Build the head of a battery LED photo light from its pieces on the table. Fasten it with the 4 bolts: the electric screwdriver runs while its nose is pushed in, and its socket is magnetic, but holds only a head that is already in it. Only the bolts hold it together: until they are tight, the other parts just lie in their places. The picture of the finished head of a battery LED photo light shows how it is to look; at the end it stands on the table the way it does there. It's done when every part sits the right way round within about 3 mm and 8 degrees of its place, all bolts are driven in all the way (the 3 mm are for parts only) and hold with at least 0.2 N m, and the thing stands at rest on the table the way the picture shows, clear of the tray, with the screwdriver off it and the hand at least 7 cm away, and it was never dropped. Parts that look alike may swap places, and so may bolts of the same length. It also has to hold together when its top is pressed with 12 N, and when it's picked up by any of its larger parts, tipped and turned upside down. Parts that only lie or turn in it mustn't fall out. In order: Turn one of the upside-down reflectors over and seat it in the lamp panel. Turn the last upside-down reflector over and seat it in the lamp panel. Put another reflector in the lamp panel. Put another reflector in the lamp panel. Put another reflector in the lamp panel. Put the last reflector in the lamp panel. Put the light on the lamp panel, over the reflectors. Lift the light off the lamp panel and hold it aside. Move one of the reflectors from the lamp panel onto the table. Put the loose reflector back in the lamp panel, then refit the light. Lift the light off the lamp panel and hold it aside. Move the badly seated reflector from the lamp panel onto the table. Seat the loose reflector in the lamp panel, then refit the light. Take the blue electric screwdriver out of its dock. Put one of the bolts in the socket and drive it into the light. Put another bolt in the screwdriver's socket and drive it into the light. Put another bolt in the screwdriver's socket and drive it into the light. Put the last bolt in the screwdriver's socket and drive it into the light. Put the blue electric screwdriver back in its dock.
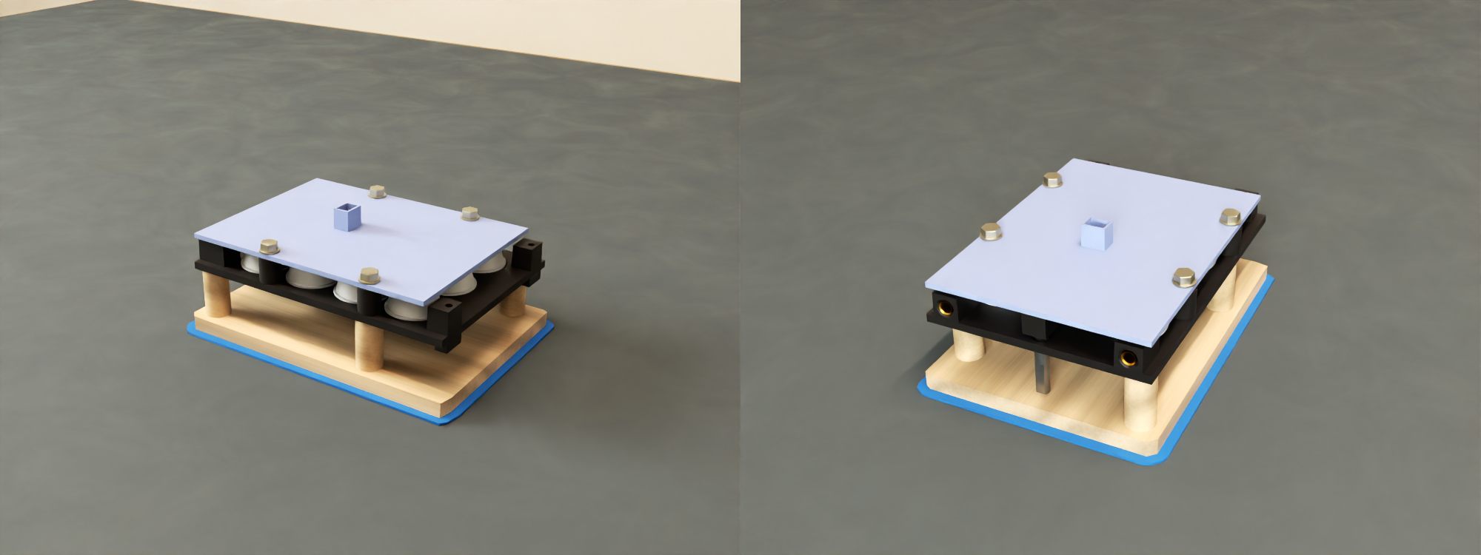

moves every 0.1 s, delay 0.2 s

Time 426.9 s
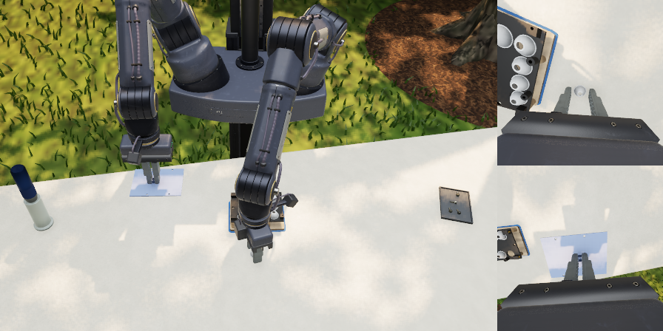C544 R439700444500600499400500499007e436583497 L500729411500600499531499405033e519619468

hold
hold
L501499501500500500496
hold
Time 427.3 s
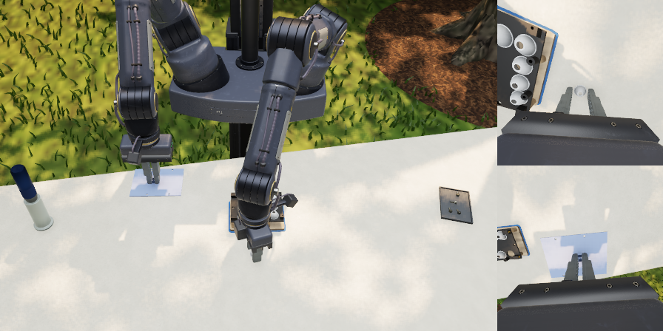C544 R439700444500600499400500499007e436583497 L500729411500600500531499405029e519619468

L501499501500500500496
hold
L500499501500500501496
hold
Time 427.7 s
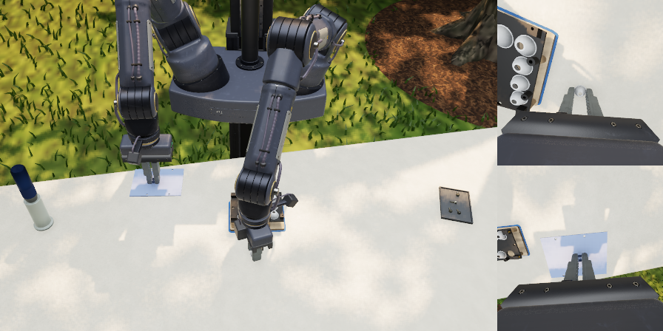C544 R439700444500600499400500499007e436583497 L500729411500600500531500405022e519619468

L501499500500500500496
hold
L500500501
hold
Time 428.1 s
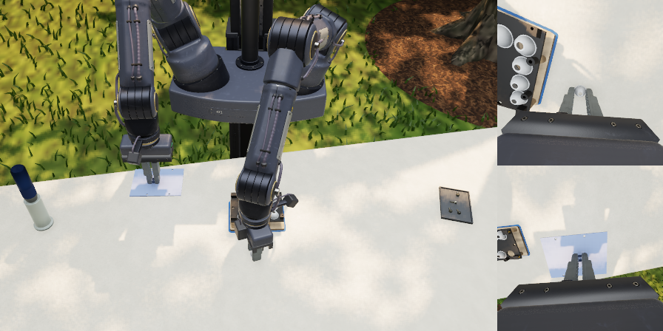C544 R439700444500600499400500499007e436583497 L501729411500600500531500405021e520619468

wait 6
L501495501
L501486501
L500474503499502500500
L499462507500504500500
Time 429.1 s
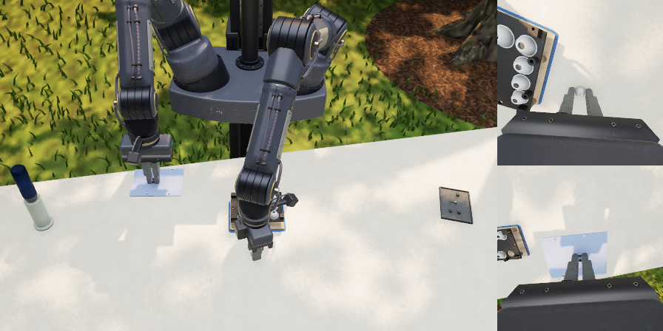C544 R439700444500600500400500499007e436583497 L501728411500600500531500405021e520619468

L497459513500506500500
L495466524500508500500
L493478536500508500500e497470522
L492488544501507500500
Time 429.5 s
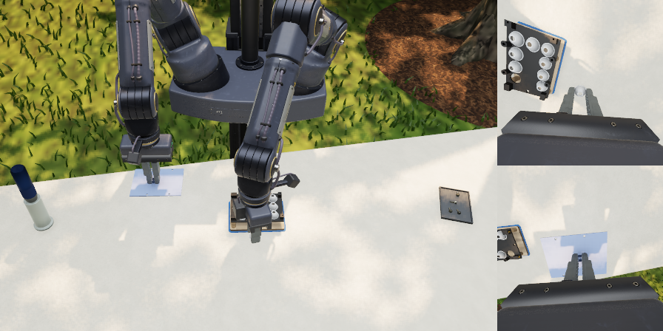C544 R439700444500600500400500499007e436583497 L500713415500600499524499403021e522608473

L492495548501507500500
L491499548500507500500
L491503542500506500500
L493510533500506500500
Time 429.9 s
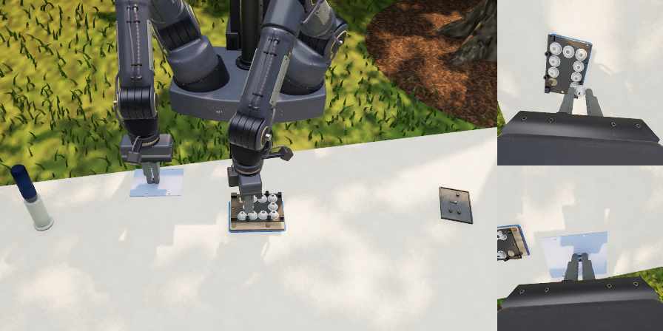C544 R439700444500600500400500499007e436583497 L496709434499600499513499401021e521595482

L496516521501505500500
L498517510
L500513503500501500500
L500506500
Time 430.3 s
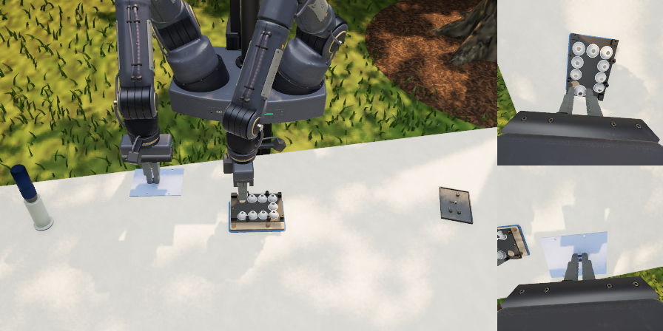C544 R439700444500600499400500499007e436583497 L493714446500600500506500400021e518592487

hold
hold
L501499501
hold
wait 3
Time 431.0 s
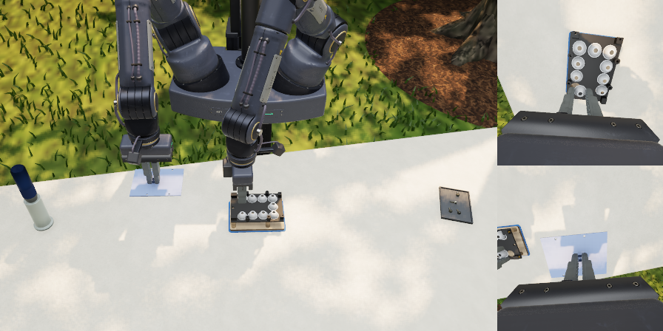C544 R439700444500600499400500499007e436583497 L493716446500600500505500400021e517594485

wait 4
L501501501500498500500
L501503501500496500500
L501505501500496500500
L501505501
L501505502
L500504503
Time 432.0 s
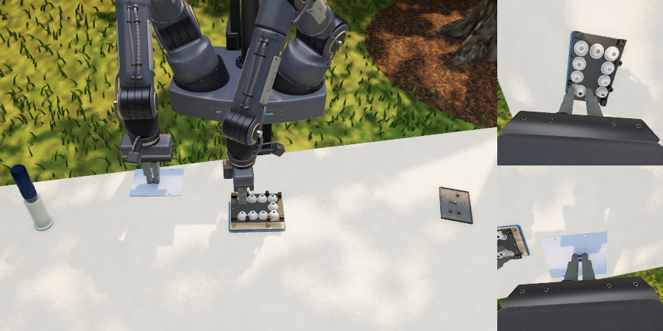C544 R439700444500600499400500499007e436583497 L493718446500600500509500400021e516595485

L500502504
L500501505
L500500505
L500500504
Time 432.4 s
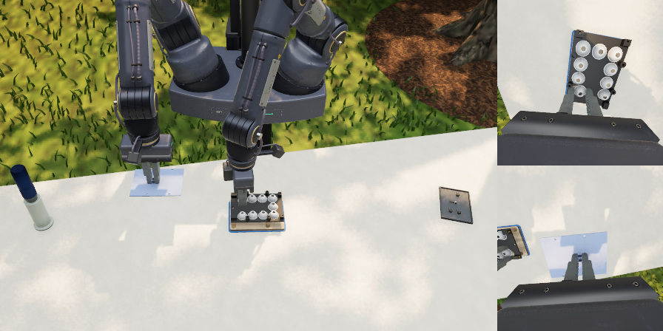C544 R439700444500600499400500499007e436583497 L493720446500600500510500400021e516596484

L500500504
L500500504
hold
L501500501
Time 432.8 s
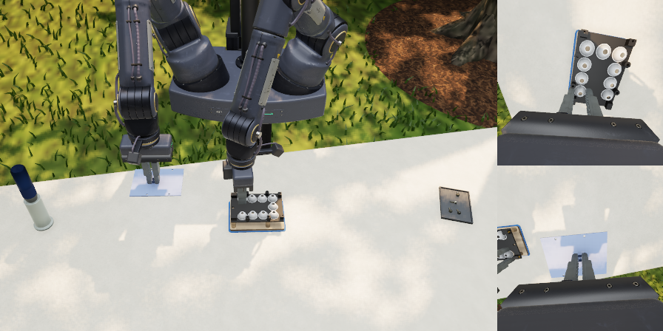C544 R439700444500600499400500499007e436583497 L493720448500600500510500400021e515596485

L501501501
hold
hold
hold
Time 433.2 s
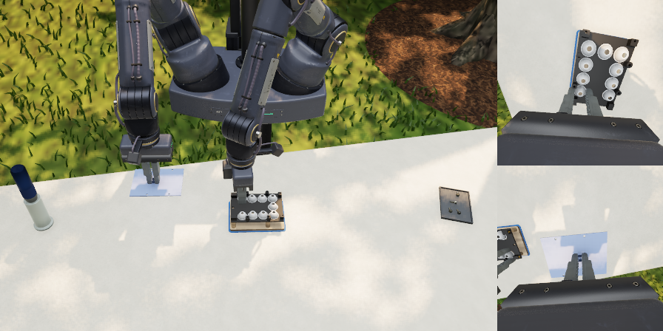C544 R439700444500600499400500499007e436583497 L493721448500600500510500400021e515596485

hold
hold
hold
hold
hold
hold
hold
hold
hold
L500499500
hold
hold
L500499500
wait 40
L501499501500499500517
hold
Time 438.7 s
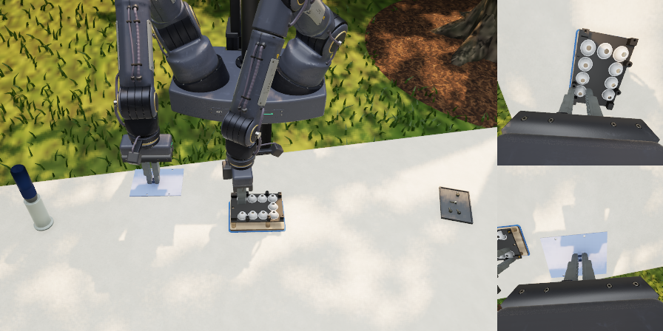C544 R439700444500600499400500499007e436583497 L492720448500600500510500400021e515596485

hold
hold
hold
hold
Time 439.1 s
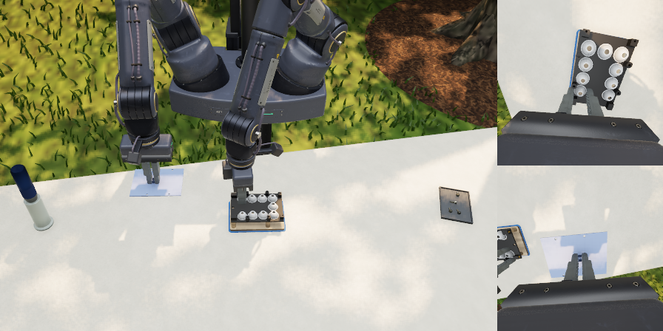C544 R439700444500600499400500499007e436583497 L492720448500600500511500401031e515596485

L500497501
L501489501
L502480500499501500500
L501477496500502500500
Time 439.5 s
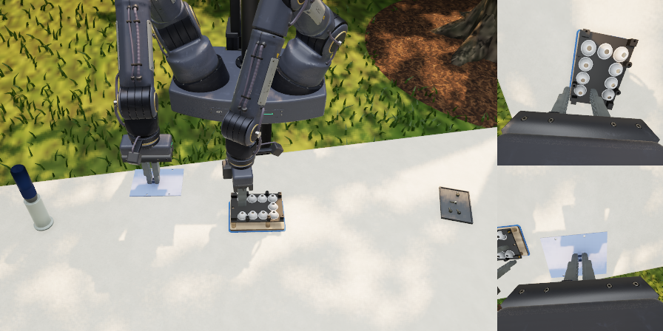C544 R439700444500600499400500499007e436583497 L492720448500600500511500401038e515596485

L500479489500504500496e505494504
L500486478500504500500
L500495472500504500500
L501504474500504500500
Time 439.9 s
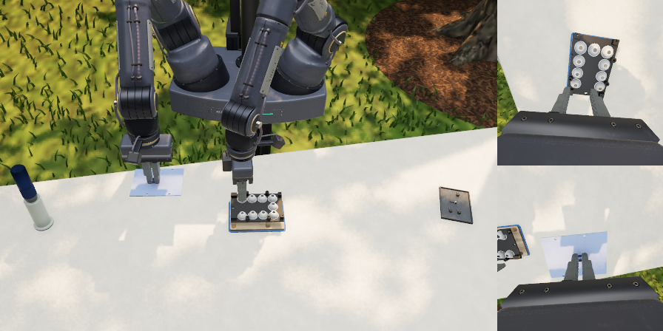C544 R439700444500600499400500499007e436583497 L493711445500600499507499400038e518591488

L501510481500504500500
L501514491500503500500
L500513497
L500508500499501500496
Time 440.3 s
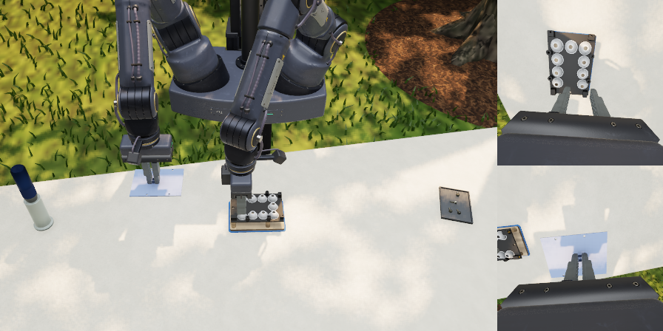C544 R439700444500600499400500499007e436583497 L493713435500600500501500400038e519596482

hold
L501500501500500500495
L501499501
hold
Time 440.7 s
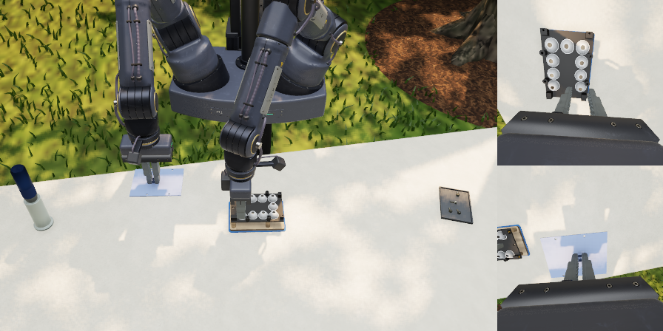C544 R439700444500600499400500499007e436583497 L492716434500600500500500400026e518599480

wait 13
L500499501499497500500
L499499500499491500500
L498499499500489500500
L499500499500489500500
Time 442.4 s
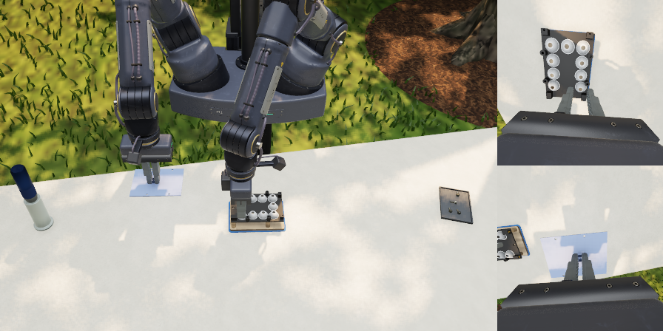C544 R439700444500600499400500499007e436583497 L493716434500600499502499400026e518599481

L499499500500492501500
hold
L500499501
hold
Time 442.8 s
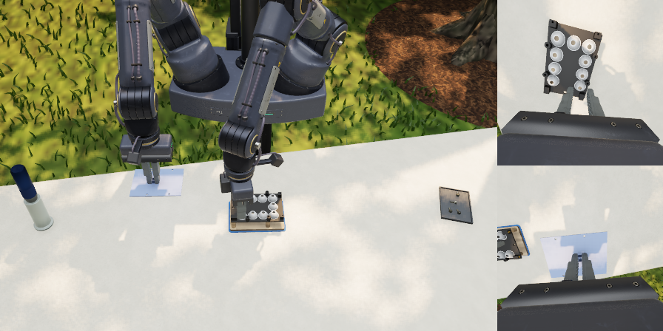C544 R439700444500600499400500499007e436583497 L492716434500600499516499401026e516600481

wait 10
L501502501500498500500
L501504501500497499500
L500504501500497499500
L500503501
